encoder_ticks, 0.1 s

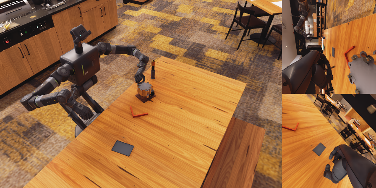R joints 60 85 -36 109 92 -75 4, 427 -403 303, 0 0 -100, 94 34 0, 9, tips 18 30 107, 18 64 108, 7 44 74, -10 40 66, -21 39 60. L joints 52 59 -44 105 109 -56 -98, 496 183 216, 64 -32 -70, 38 92 -8, 0, tips 18 -37 106, 20 -52 108, 7 -45 63, -10 -43 56, -22 -42 51. Torso joints 279. Base. Camera 1269 -990 1383, -41 61 -67, 84 54 -2
2730,3011,1642,3292,3093,1199,2093,9,18,30,107,18,64,108,7,44,74,-10,40,66,-21,39,60,2636,2718,1552,3247,3289,1412,934,0,18,-37,106,20,-52,108,7,-45,63,-10,-43,56,-22,-42,51,279,0,0,2048

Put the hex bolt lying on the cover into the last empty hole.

2730,3011,1642,3291,3093,1199,2093,9,18,29,107,18,64,108,7,44,74,-10,40,65,-21,39,60,2609,2690,1550,3201,3303,1373,796,0,18,-41,104,20,-48,105,7,-45,63,-10,-43,56,-21,-41,51,279,0,0,2048
